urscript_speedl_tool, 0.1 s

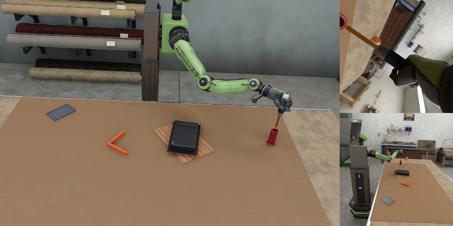R 634 906 1270, 18 5 -98, 98 4 18, 0, tips 35 64 103, 20 38 68, 5 37 67, -9 34 61. Base. Camera 1953, 3 60 80, 100 -4 0

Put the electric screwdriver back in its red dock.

speedl(in_tool([0.100, 0.005, 0.006, -0.10, -0.03, -0.02]), a=5)
rq_move(255)
set_thumb([0.000, 0.000, 0.000])
set_index([0.000, 0.000, 0.000])
set_middle([0.000, 0.000, 0.000])
set_ring([0.000, 0.000, 0.000])
set_base([0.000, 0.000, 0.00])
